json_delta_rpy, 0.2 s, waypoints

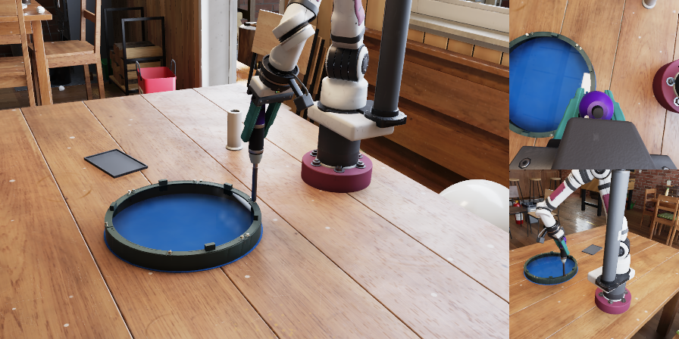R 274 80 185, 5 -43 -90, -99 -11 -1, 30. Camera 787 1018 585, -44 -80 -41, -88 47 3

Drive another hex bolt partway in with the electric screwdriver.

{"arm": {"position": {"x": 0.4, "y": -1.0, "z": -4.4}, "rotation": {"roll": 0.1, "pitch": 0.0, "yaw": 0.0}, "grip": 0.00}}
